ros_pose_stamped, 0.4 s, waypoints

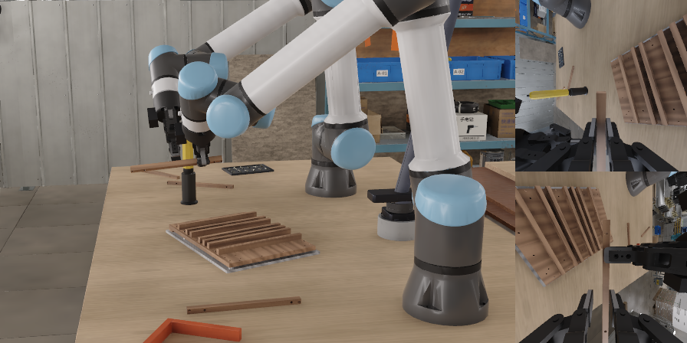R 519 -86 205, -6 70 -71, 6 71 70, 23. L 461 -36 200, -6 -72 -69, -6 70 -71, 11. Camera 569 1569 539, -14 -96 -23, -99 15 0
right_pose: {position: {x: 0.5190, y: -0.0864, z: 0.2047}, orientation: {x: -0.016, y: -0.925, z: -0.377, w: 0.038}}
right_gripper: {position: 0.0225}
left_pose: {position: {x: 0.4615, y: -0.0362, z: 0.2005}, orientation: {x: 0.015, y: -0.920, z: 0.389, w: 0.042}}
left_gripper: {position: 0.0112}

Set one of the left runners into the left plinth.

right_pose: {position: {x: 0.5184, y: -0.0722, z: 0.1995}, orientation: {x: -0.017, y: -0.924, z: -0.379, w: 0.039}}
left_gripper: {position: 0.0000}
